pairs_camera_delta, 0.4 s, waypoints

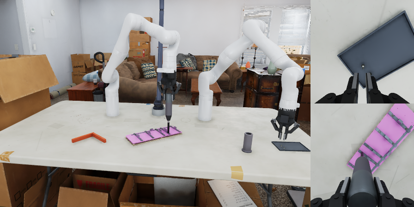R 75 -39 1240, 0 96 28, -92 -11 37, 37. L 651 160 1158, 0 96 28, 80 16 -58, 11. Camera 542, 0 -96 -28

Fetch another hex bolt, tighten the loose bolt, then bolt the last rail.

R: position x=+0 y=+0 z=+0 rotation rx=+0.1 ry=-0.6 rz=-0.1 grip=-37 | L: position x=+0 y=+12 z=+3 rotation rx=+0.0 ry=-2.2 rz=-0.7 grip=+1
